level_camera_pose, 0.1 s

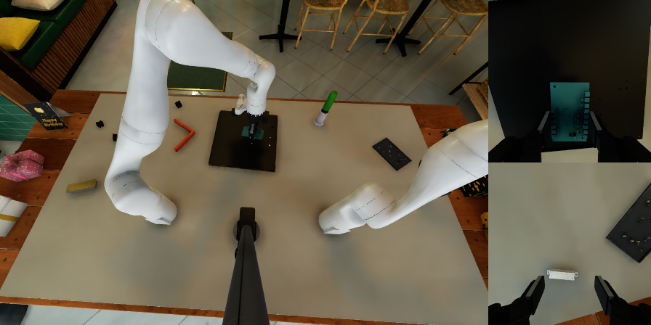R 699 716 266, -1 100 0, 40 0 92, 71. L 44 721 521, 0 100 0, 22 0 97, 52. Camera 805, 0 89 45, 100 0 0
R675679317499600500540500592071 L511680380500600500522500597052

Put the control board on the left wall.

R678684311500600500545500589071 L519683378501600500513500599042
